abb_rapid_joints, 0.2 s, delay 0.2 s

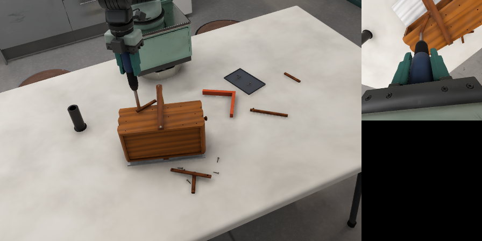R joints 6 17 -20 115 9 44 11, 393 -197 316, 9 -3 -100, 68 74 4, 34. Camera 1240 -337 920, -67 22 -70, 39 92 -8
MoveAbsJ [6.0,16.8,-20.2,114.8,9.0,44.4,11.2], vmax, fine, tool0;
g_MoveTo 34.4;

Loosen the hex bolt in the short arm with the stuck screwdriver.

MoveAbsJ [5.9,17.1,-20.3,114.5,8.7,45.0,11.5], vmax, fine, tool0;
g_MoveTo 0.1;
